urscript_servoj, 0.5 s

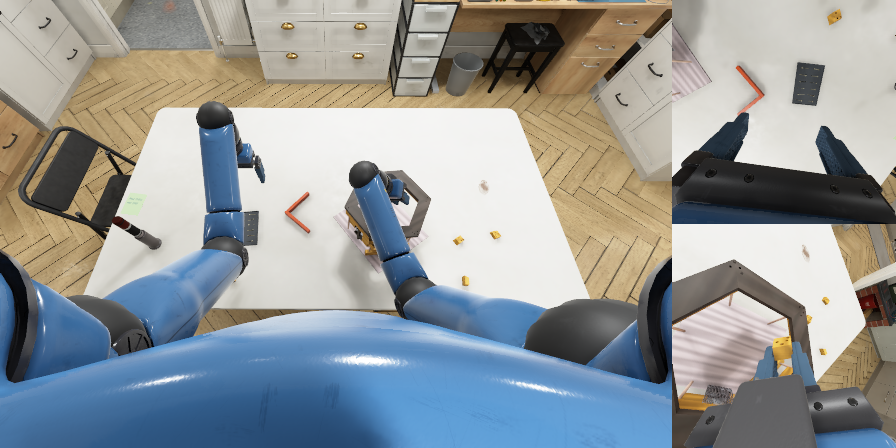R joints -19 14 87 -39 -102 26, 532 -204 244, 16 -60 -78, -31 -78 54, 23. L joints 7 26 88 0 -115 -7, 576 275 301, -1 0 -100, 0 100 0, 94. Torso joints 831. Base. Head 0 64. Camera 92 0 975, 44 0 -90, 0 -100 0
servoj([-0.3369, 0.2437, 1.5258, -0.6886, -1.7759, 0.4617]) # right
rq_move(191) # right
servoj([0.1199, 0.4621, 1.5361, -0.0002, -1.9986, -0.1199]) # left
rq_move(0) # left
set_torso([0.831])
set_base([0.000, 0.000, 0.0000])
set_head([0.0010, 1.1187])

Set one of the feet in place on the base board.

servoj([-0.5068, 0.1089, 1.5743, -0.9274, -1.6885, -0.0196]) # right
rq_move(255) # right
set_head([0.0038, 1.1187])
